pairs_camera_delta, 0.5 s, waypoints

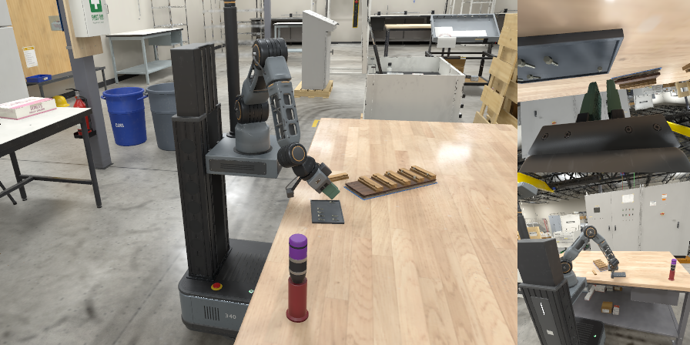R 238 62 1328, 72 61 33, -10 -38 92, 13. Base. Camera 616, -3 -92 -38

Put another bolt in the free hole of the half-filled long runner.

position x=+2 y=+15 z=+4 | base forward=+0 left=+0 turn_left=+0.0
